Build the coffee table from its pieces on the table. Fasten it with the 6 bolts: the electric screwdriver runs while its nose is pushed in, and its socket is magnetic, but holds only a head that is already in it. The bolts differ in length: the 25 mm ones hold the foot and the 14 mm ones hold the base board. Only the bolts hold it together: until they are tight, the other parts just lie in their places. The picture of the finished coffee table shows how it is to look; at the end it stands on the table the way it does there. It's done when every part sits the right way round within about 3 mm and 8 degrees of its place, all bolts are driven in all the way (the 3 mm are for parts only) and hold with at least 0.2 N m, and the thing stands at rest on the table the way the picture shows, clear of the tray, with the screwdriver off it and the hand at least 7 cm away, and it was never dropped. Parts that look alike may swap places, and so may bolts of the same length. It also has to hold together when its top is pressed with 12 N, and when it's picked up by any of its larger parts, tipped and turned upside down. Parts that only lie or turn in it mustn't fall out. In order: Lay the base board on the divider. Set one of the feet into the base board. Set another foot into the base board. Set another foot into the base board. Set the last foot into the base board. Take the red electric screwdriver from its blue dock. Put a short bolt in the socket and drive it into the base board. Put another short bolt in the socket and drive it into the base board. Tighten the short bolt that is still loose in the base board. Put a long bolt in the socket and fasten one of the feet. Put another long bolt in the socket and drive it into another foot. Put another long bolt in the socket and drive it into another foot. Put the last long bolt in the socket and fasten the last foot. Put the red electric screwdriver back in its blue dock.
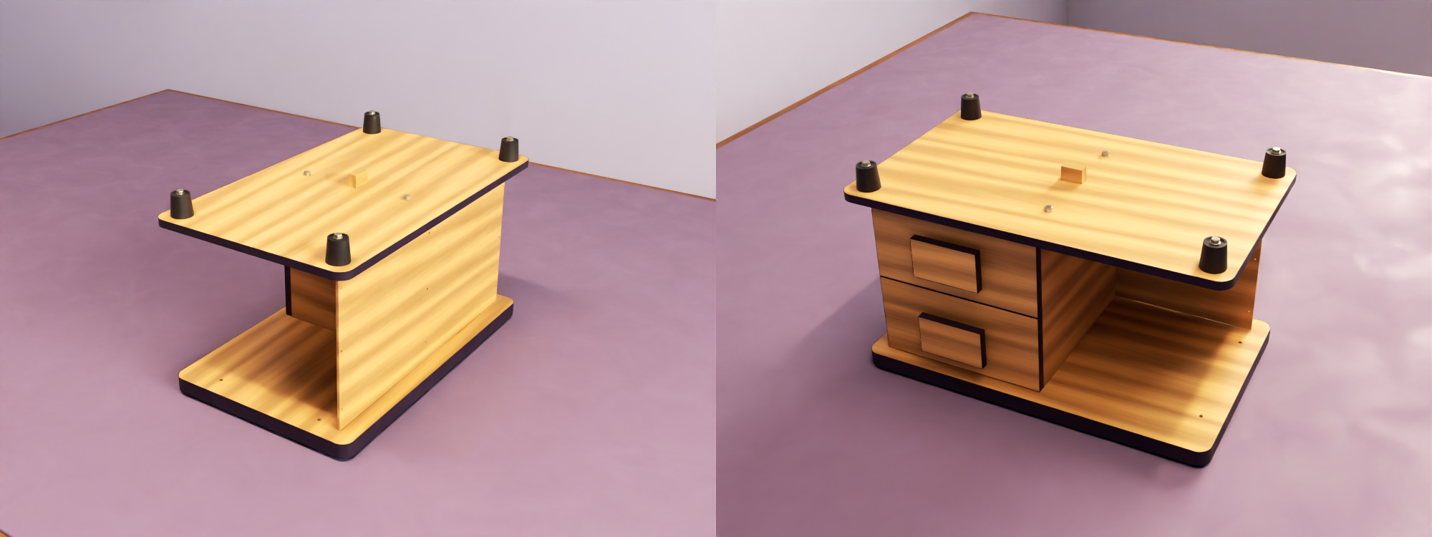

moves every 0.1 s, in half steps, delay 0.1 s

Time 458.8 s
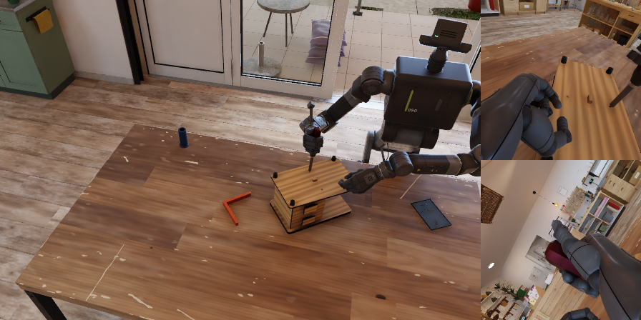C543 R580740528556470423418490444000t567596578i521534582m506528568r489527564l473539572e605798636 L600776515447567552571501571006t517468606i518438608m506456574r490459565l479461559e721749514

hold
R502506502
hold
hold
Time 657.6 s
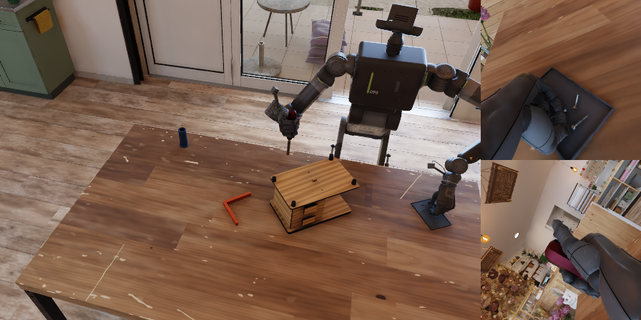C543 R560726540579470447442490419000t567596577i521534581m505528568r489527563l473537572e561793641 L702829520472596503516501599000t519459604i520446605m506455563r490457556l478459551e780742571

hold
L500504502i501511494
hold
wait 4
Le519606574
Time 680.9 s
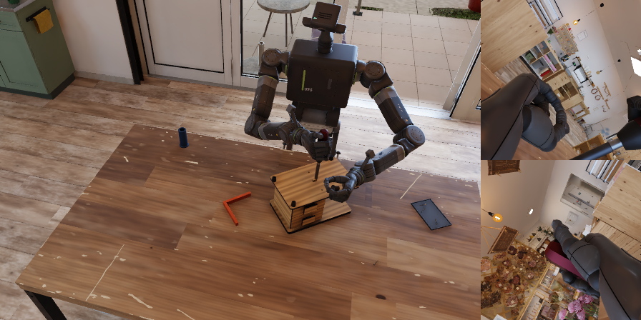C543 R574708492590469469465490407000t567596577i521534581m505528568r489527563l473537572e510768590 L565747481402483491491501600000t519457606i519449607m506455563r489457556l478458551e664763561

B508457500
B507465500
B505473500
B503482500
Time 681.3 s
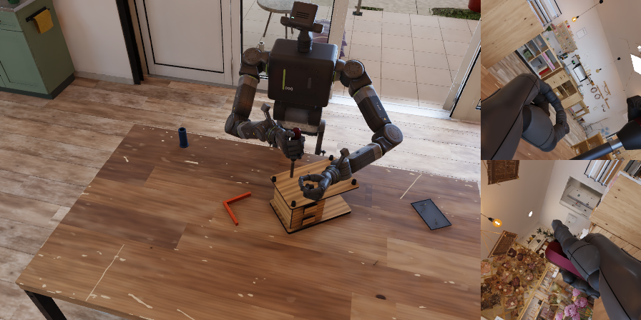C543 R556708494590469469465490407000t567596577i521534581m505528568r489527563l473537572e493768591 L547747482402483491491502600000t519457606i519449607m506455563r489457556l478458551e648763562

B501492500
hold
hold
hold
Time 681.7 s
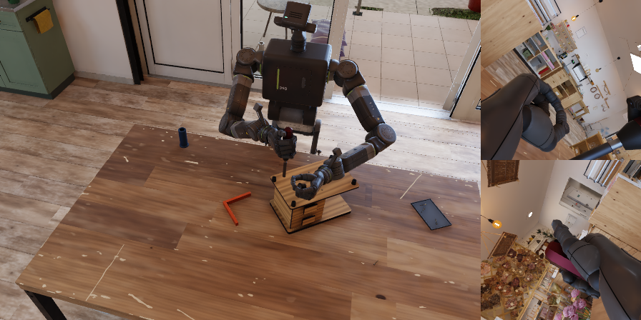C543 R553708494590469469465490407000t567596577i521534581m505528568r489527563l473537572e491768591 L544746483402483491491502600000t519457606i519449607m506455563r489457556l478458551e646763563

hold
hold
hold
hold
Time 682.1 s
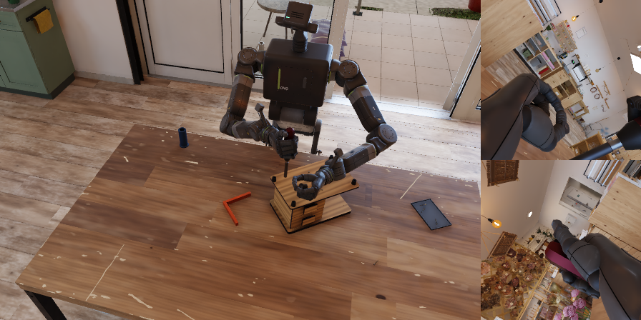C543 R553708494590469469465490407000t567596577i521534581m505528568r489527563l473537572e491768591 L544747483402483491491501600000t519457606i519449607m506455563r489457556l478458551e646763563

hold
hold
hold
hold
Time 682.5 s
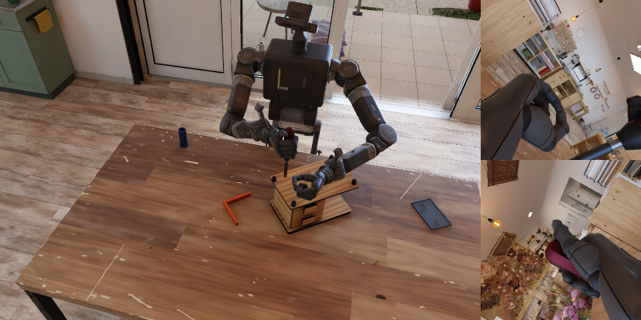C543 R553708494590469469465490407000t567596577i521534581m505528568r489527563l473537572e491768591 L544747483402483491491502600000t519457606i519449607m506455563r489457556l478458551e646763563

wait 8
L501498504t501486490i503512491l500500501
L508504500501500496500t500492494i501506495m500501503r500500502l501502502
L522514498502498489500t499503499i500496499m500501507r500501504l502503504
L543528491500496480500t499509501i499491500r501502509l501502507
L561540490501496473500i499491501l500501504
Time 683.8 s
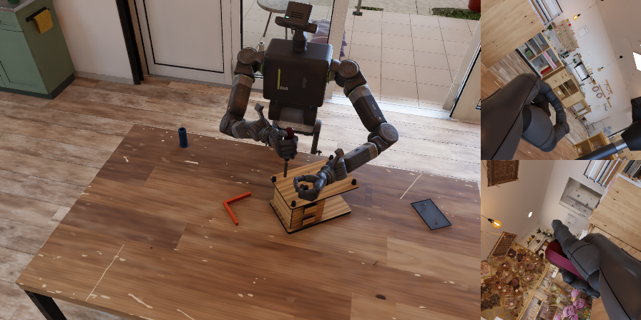C543 R553708494590469469465490407000t567596577i521534581m505528568r489527563l473537572e491768591 L547749482401488490490501599000t519458605i519447606m506456567r490458559l479460554e651759563

L573548486504496469500t499507501m500500502
L576552485505496464500m500500502l500500502
L578554484505496464500m500500502r500501501
L578556484505496464500m500500502
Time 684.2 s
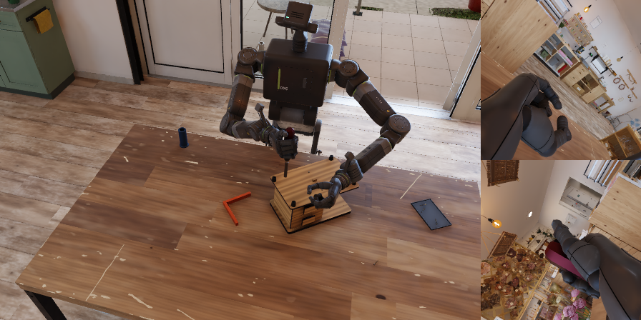C543 R553708494590469469465490407000t567596577i521534581m505528568r489527563l473537572e491768591 L563761478402512487487502599004t517467607i518439608m506456571r490459565l478461558e661748565

L574560483507496464500m500500502
L574560481507496462500m500500502
L574560481505494462500m500500502
L574560481505494464500
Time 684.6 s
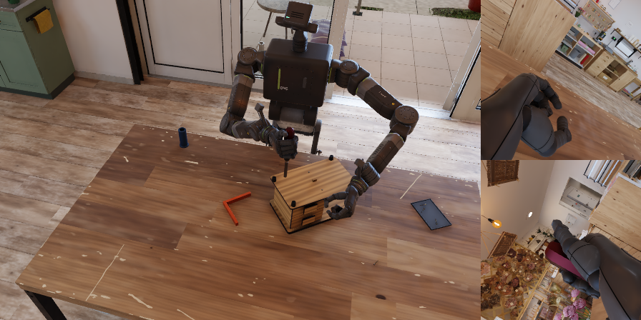C543 R553708494590469469465490407000t567596577i521534581m505528568r489527563l473537572e491768591 L579775474408537485484501599004t517467607i518439608m506457573r490460566l479461559e665739565

L576558481507496464500
L576556483507496464500
L576554481507494462500
L576556481507494464500
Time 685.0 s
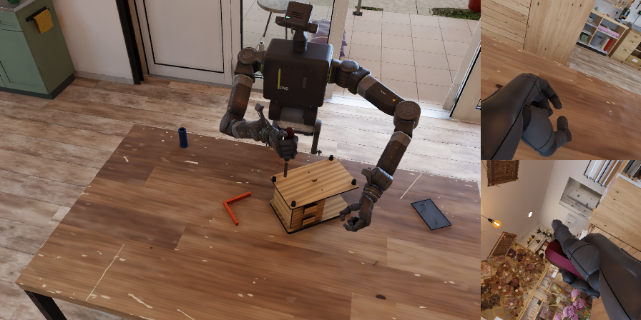C543 R553708494590469469465490407000t567596577i521534581m505528568r489527563l473537572e491768591 L598791468423562484480501598004t517467607i518439608m506457574r490460566l479461559e664733564

L576554481507496464500e479490486
L576558483509496464500
L573554479507494464500
L574560481509494464500
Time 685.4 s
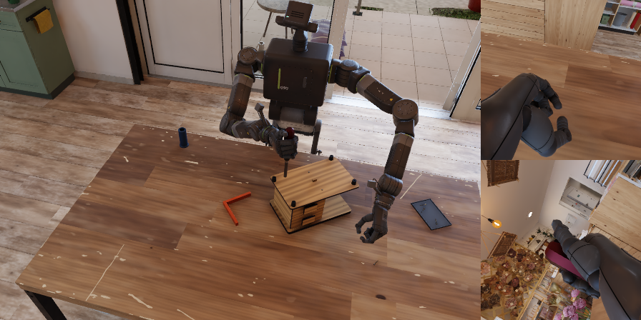C543 R553708494590469469465490407000t567596577i521534581m505528568r489527563l473537572e491768592 L613802464440578486478501598004t517467607i518439608m506457574r490460566l479461559e660733561

L571558480509494464500
L571558480509496465500
L566554481508496468500
L556546485507496472500
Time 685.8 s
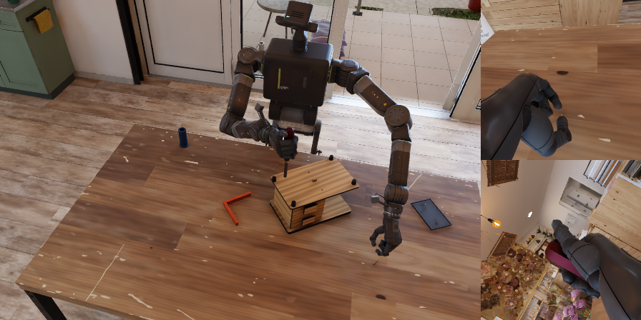C543 R553708494590469469465490407000t567596577i521534581m505528568r489527563l473537572e491768592 L629816460461592490475500597004t517467607i518439608m506457574r490460566l479461559e651740558

L539530492504496479500
L522516500504498487500
L509504502
hold
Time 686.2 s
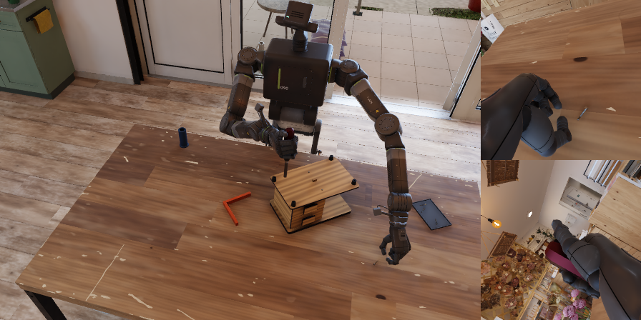C543 R553708494590469469465490407000t567596577i521534581m505528568r489527563l473537572e491768592 L637822458473596493474500596004t517467607i518439608m506457574r490460566l479461559e646745556

hold
hold
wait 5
L499496504
hold
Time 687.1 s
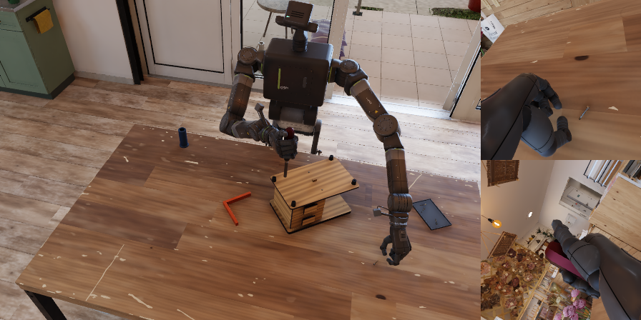C543 R553708494590469469465490407000t567596577i521534581m505528568r489527563l473537572e491768592 L637823457473596493473500596004t517467607i518439608m506457574r490460566l479461559e645745556

hold
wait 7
L495496503500496500500t500502500i499498500
L484498503500490500500
L472502502500482500500i500499500
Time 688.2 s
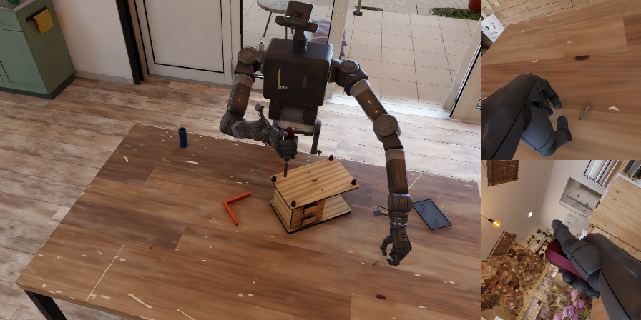C543 R553708494590469469465490407000t567596577i521534581m505528568r489527563l473537572e491768592 L637823457473596492472500596005t517468607i518438608m506457574r490460566l479461559e645745556

L463508499500472498500
L461510498498468498500e458494484
L465512499498472500500
L478516502500482500500
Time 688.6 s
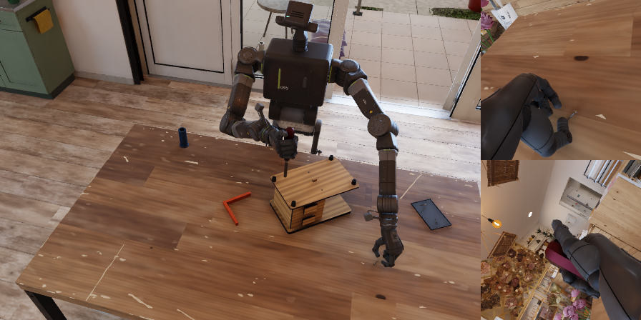C543 R553708494590469469465490407000t567596577i521534581m505528568r489527563l473537572e491768592 L629826456476596486452501588007t517469607i518437608m506457574r490460566l479461559e637743553

L491516504500492500500
L497514507e495526503
hold
hold
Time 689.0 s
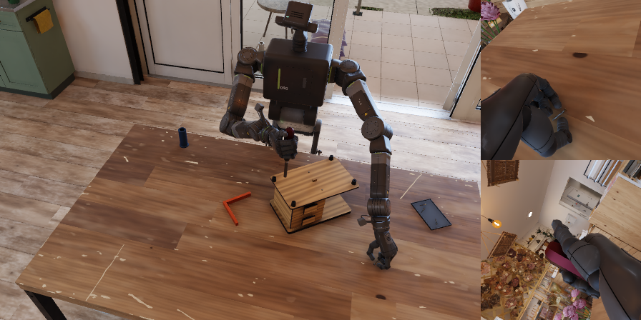C543 R553708494590469469465490407000t567596577i521534581m505528568r489527563l473537572e491768591 L628829456476596486449500586007t517469606i518437608m506457574r490460566l479461559e635746553

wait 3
L499496504
hold
hold
L499498504
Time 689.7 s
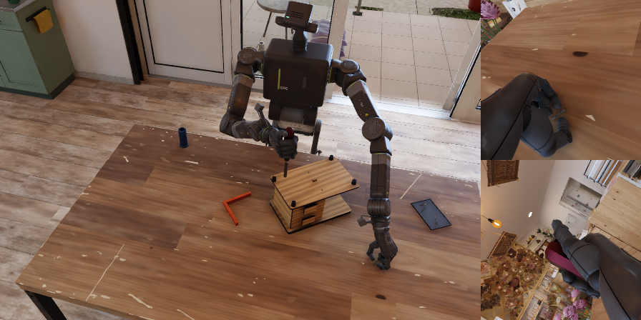C543 R553708494590469469465490407000t567596577i521534581m505528568r489527563l473537572e491768591 L628829456476596486449500586007t517469607i518437608m506457574r490460566l479461559e635746553

L499500504
L499502504
hold
L499504504
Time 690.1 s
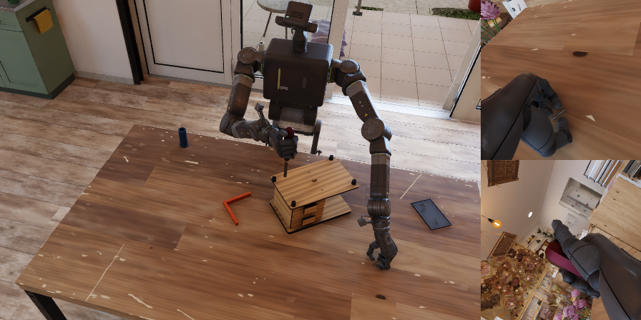C543 R553708494590469469465490407000t567596577i521534581m505528568r489527563l473537572e491768591 L628829456476596486449500586006t517469606i518437608m506457574r490460566l479461559e635747554

hold
hold
Lt500499500i500501500
L499506506t500497499i500503499
Lt501491496i501509496m500500497r500500498l500500498
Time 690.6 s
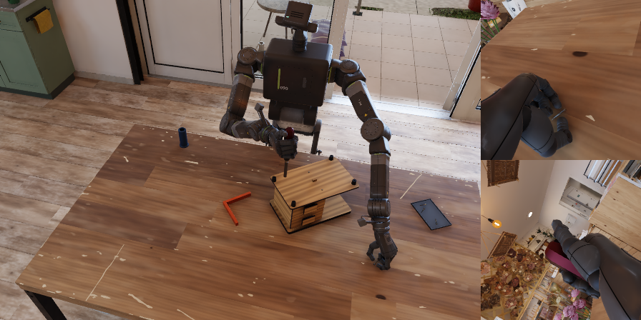C543 R553708494590469469465490407000t567596577i521534581m505528568r489527563l473537572e491768591 L628829456476596485449501586005t518468605i518438607m506457574r490460566l479461559e635748554

L499504506t501485493i502513493r500500497l501500497
Lt501486494i502512494m500500497
L499500504t501491497i501507497m500500497r500500497l501499498
Li501508497m500500497r500500497l500500498
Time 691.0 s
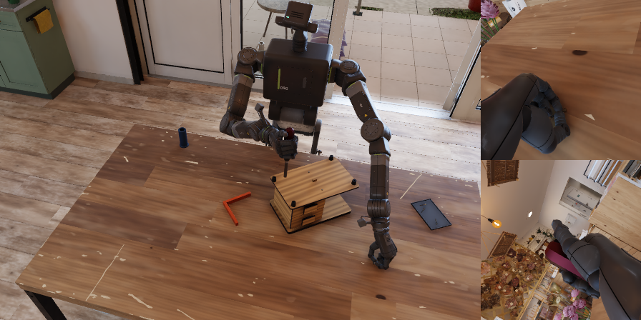C543 R553708494590469469465490407000t567596577i521534581m505528568r489527563l473537572e491768591 L628830456476596485449501586000t518459603i519446604m507456570r491460563l479460556e634748554

L499502504m500500497l500500498
L499504504t501494497i501507497m500500497r500500497l500500498
Lt501497499i501504499m500500497l500499498
Lt500498500i500502500m500500497r500499497l500499498
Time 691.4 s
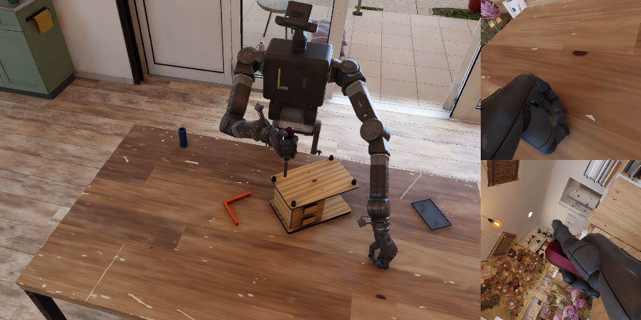C543 R553708494590469469465490407000t567596577i521534581m505528568r489527563l473537572e491768591 L628830456476596485449501586000t518460603i519446605m507456566r491460559l479460553e634749554

Li500501500m500500497l500499498
Lt500501501i500499501m500499498r499499499l500499499
Lm500499501r499498501l500500501
Lm500500504r499499502l500501503
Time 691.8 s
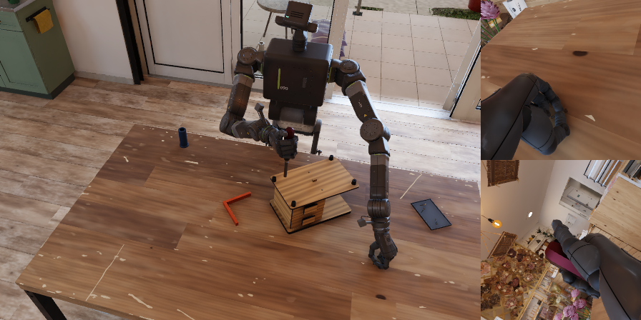C543 R553708494590469469465490407000t567596577i521534581m505528568r489527563l473537572e491768591 L628830456476596485449501586000t518460603i519446605m507456564r490459558l478459552e634749554

Lt500499501i500500501m500501505r500500503
Li500501501l501501502
Lt500498500i500501500
Lt500497500i500502500
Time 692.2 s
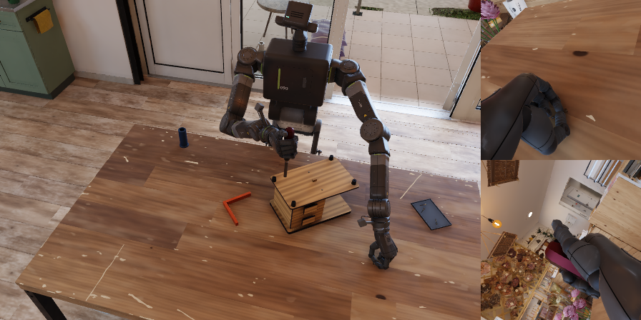C543 R553708494590469469465490407000t567596577i521534581m505528568r489527563l473537572e491768591 L628830456476596485449501586000t518460604i519446606m507457569r490459561l479460555e634749554

Lt500496499i500503499
Lm500499499
Lt500495498i500504498r500500499
Li501505498l500499499
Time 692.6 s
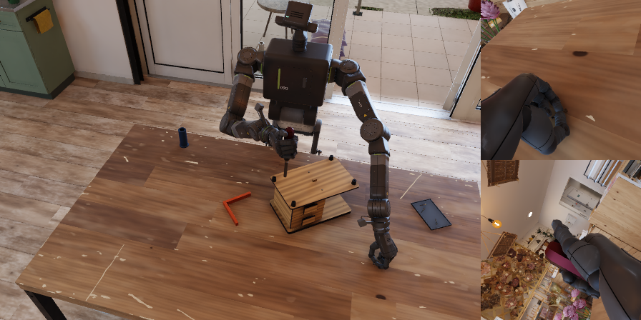C543 R553708494590469469465490407000t567596577i521534581m505528568r489527563l473537572e491768591 L628830456476596485449501586000t518460604i519446606m507456568r490459560l479460554e634749554

Lt501494498m500500499
Lt501493497i501506497r500499499
Lr500499499l500500499
Lt501492496i502507496m500500499e521580533
Lt501491496i502508496r500500499
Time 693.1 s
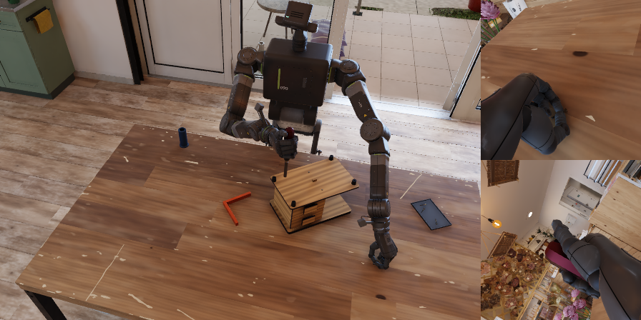C543 R553708494590469469465490407000t567596577i521534581m505528568r489527563l473537572e491768591 L625830456475596486451500587000t518459604i521446605m507456567r490458559l479460553e635750554

Lm500500498r500500499
Lt501492497
Lt501497499i496504497m499500500
Lt501502501i497499499m500500501r500500501
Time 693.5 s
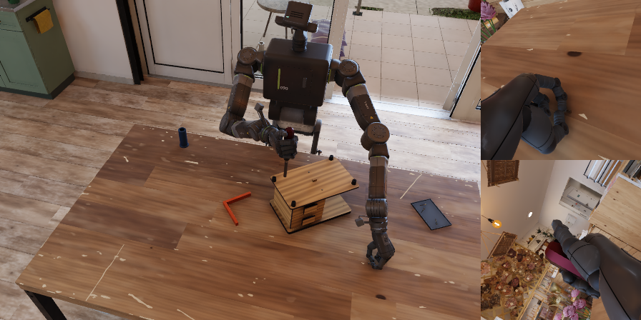C543 R553708494590469469465490407000t567596577i521534581m505528568r489527563l473537572e491768591 L627830456476596485449501586000t517457602i523447606m506456565r490458559l479460553e637758558

Lt501503501i499498499m500500502
Lt501505502i500497500m500500502r500500502l500500501
Li500497501m500500502
hold
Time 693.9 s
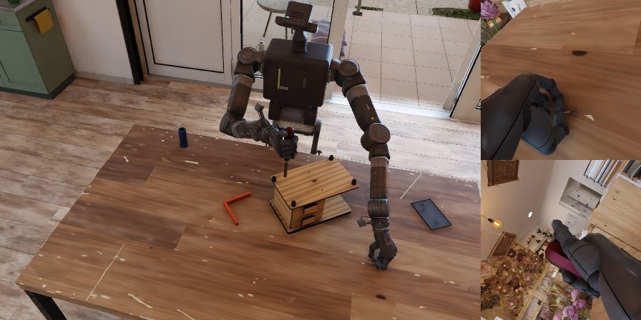C543 R553708494590469469465490407000t567596577i521534581m505528568r489527563l473537572e491768591 L627830456476596485449501586000t518460602i522445605m506456568r490458560l478460554e637758558

Lt500503502
Lt500503503i499497502
hold
Lt500504503
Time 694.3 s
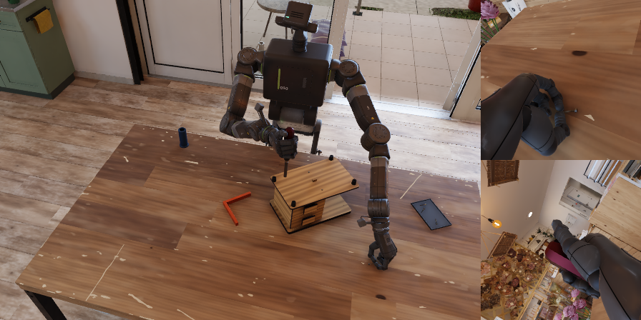C543 R553708494590469469465490407000t567596577i521534581m505528568r489527563l473537572e491768591 L628830456476596485449501586000t518461603i521444605m507456568r490458561l478460554e637758558

Lt500504503i500497503
Lt500504505i499497503m500501506r500502505l500501505
Lt499502503i497498502
Lt500496499i498503499m500500503r500501502l500501503
Lt501491496i500509496m500500497r500500497l501500498
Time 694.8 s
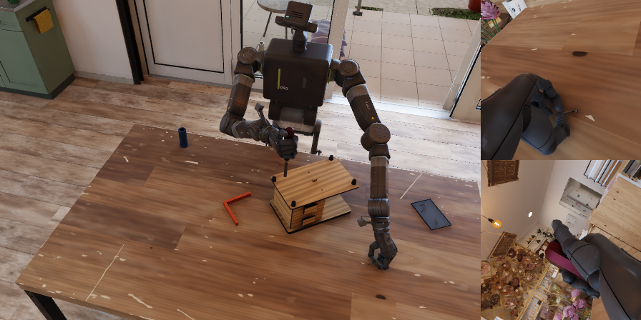C543 R553708494590469469465490407000t567596577i521534581m505528568r489527563l473537572e491768591 L627830456476596485449501586000t518460604i519445605m507457573r490460565l478461559e637758558

Lt501490495i502510495r500500497
Lt501491496i502509496m500500497r500500497
Li501507498m500500497r500500497l500500498
Lm500500497l500500498
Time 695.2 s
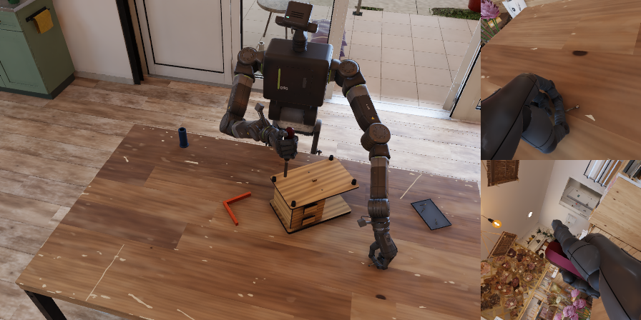C543 R553708494590469469465490407000t567596577i521534581m505528568r489527563l473537572e491768591 L628830456476596485449501586000t518458603i521447605m507457568r490460560l479461555e637758558

Lt501491496i499507497m500500497r500499497l500499498
L498498502500500500500t502490495i501509496m500500497l500499498
Ll500499498
L498498502t502489494i500510495m500499498r500499498l500499498
